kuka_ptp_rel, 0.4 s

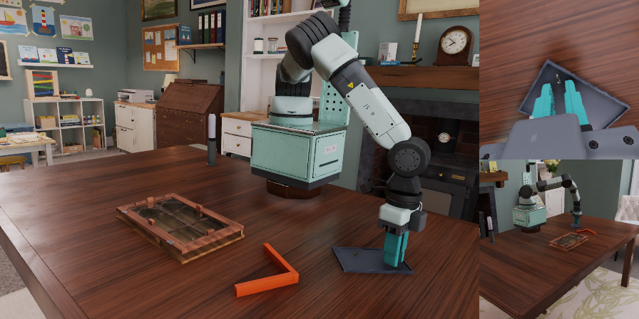R joints -38 70 37 88 -58 42 16, 248 441 25, 0 0 -100, 100 -7 0, 18. Camera 949 649 395, -70 -67 -25, -70 71 3

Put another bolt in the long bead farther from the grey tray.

PTP_REL {A1 0.09, A2 0.41, A3 0.03, A4 -0.53, A5 -0.07, A6 0.13, A7 -0.82}
GRIP(11.0)
